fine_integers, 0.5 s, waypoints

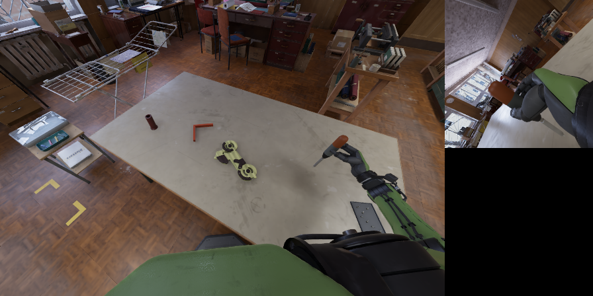R 463 -535 955, 67 74 -1, 74 -67 -6, 28, tips 16 25 124, 23 68 125, 6 68 126, -10 43 56. Base. Head -5 54. Camera 123 -7 1487, 59 -5 -81, -9 -100 0
46320,-53492,95483,-17438,-7152,-16758,2813,1585,2483,12434,2347,6805,12532,640,6788,12563,-1003,4322,5588,0,0,0,-861,9407

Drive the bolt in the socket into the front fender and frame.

45013,-52323,92993,-16979,-6669,-16985,1326,1892,5383,11434,2250,5308,12138,551,5196,11862,-1002,4329,5590,3,0,-1,-866,9401
